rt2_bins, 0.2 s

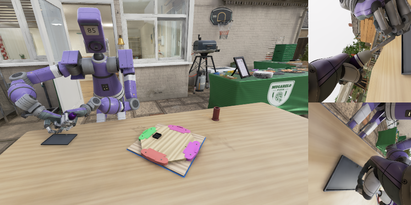R 461 -222 42, 64 31 -70, -68 66 -32, 0, tips 17 38 106, 19 51 108, 7 44 66, -10 41 59. L 561 -124 107, 84 -3 -53, -33 76 -56, 0, tips 35 -64 102, 20 -37 68, 5 -36 68, -9 -33 62. Base. Camera 1214 188 464, -92 17 -36, 19 98 -3

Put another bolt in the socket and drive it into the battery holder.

0 129 128 128 128 128 128 255 128 128 128 128 128 128 128 128 128 128 128 128 128 128 128 128 128 128 255 128 128 128 128 128 128 128 128 128 128 128 128 128 128 128
